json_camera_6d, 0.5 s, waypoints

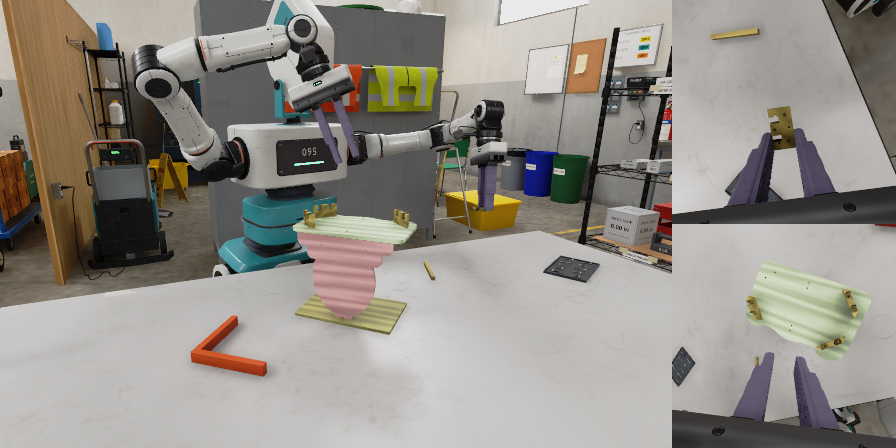R 21 -145 888, 35 93 10, -92 32 23, 26. L 410 -48 1162, -4 100 1, -9 -2 100, 27. Base. Camera 409, 0 -96 -27
{"right": {"position": [0.021, -0.145, 0.888], "rotation": [-0.186, 0.173, -0.967, -0.917, 0.322, 0.234], "gripper": 0.026}, "left": {"position": [0.410, -0.048, 1.162], "rotation": [-0.995, -0.041, -0.091, -0.090, -0.017, 0.996], "gripper": 0.027}, "base": [0.000, 0.000, 0.000]}

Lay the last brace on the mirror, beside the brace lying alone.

{"right": {"position": [0.033, -0.181, 0.890], "rotation": [0.334, 0.128, -0.934, -0.730, 0.662, -0.170], "gripper": 0.026}, "left": {"position": [0.319, -0.087, 1.091], "rotation": [-0.991, -0.107, 0.078, 0.062, 0.143, 0.988], "gripper": 0.000}, "base": [0.000, 0.000, 0.000]}
